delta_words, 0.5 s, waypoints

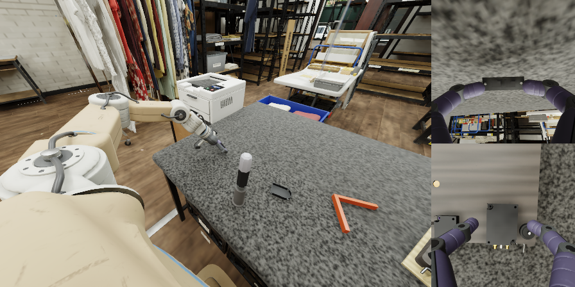R 662 386 -97, 30 95 13, 43 -2 -90, 65, tips 0 -41 146, 0 40 147. L 39 477 561, 57 78 27, -42 -1 91, 45, tips 0 32 131, 0 -30 131. Base. Head 45 39. Camera 1267, 0 63 78, 100 0 0

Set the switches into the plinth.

R right 0 open 1t500500500i500501500 L up 33 away 1 tipnear 3 tipleft 7 close 15t500497499i500504499 B500500500 E499500
